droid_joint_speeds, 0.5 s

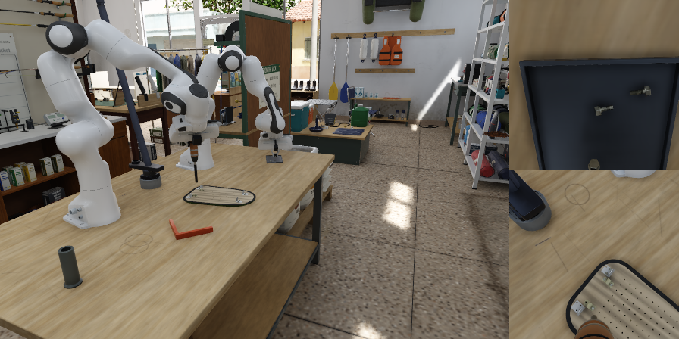R joints 18 -17 21 150 46 63 52, 304 -50 254, -42 39 -82, 68 73 0, 33. L joints -1 26 -29 144 44 18 43, 403 629 32, 0 0 -100, -92 -40 0, 2. Camera 1134 -1221 605, -40 86 -32, 91 42 -2

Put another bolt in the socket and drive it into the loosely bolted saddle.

[-0.07, 0.30, -0.01, -0.60, -0.22, 0.22, 0.25, 0.71, 0.12, -0.54, 0.02, 0.22, -0.05, 0.40, -0.05, 0.95]
